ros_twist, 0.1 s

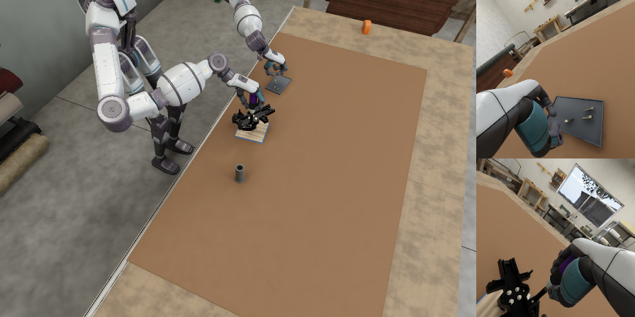R 700 -171 979, 22 -7 -97, 97 14 21, 25, tips 21 37 152, 33 82 154, 9 83 153. L 655 280 797, 0 0 -100, -81 -58 0, 2, tips 25 -42 133, 27 -75 135, 9 -54 92. Base. Camera 1094 -1167 2033, -25 54 -80, 91 42 0

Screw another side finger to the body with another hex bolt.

right_twist: {linear: {x: -0.017, y: -0.018, z: -0.004}, angular: {x: 0.07, y: -0.11, z: 0.00}}
right_gripper: {position: 0.010}
right_thumb: {thumb_x: 0.000, thumb_y: 0.000, thumb_z: 0.000}
right_index: {index_x: 0.000, index_y: 0.000, index_z: 0.000}
right_middle: {middle_x: 0.000, middle_y: 0.000, middle_z: 0.000}
left_twist: {linear: {x: 0.000, y: 0.000, z: 0.000}, angular: {x: 0.00, y: 0.00, z: 0.00}}
left_gripper: {position: 0.002}
left_thumb: {thumb_x: 0.000, thumb_y: 0.000, thumb_z: 0.000}
left_index: {index_x: 0.000, index_y: 0.000, index_z: 0.000}
left_middle: {middle_x: 0.000, middle_y: 0.000, middle_z: 0.000}
cmd_vel: {linear: {x: 0.000, y: 0.000}, angular: {z: 0.00}}
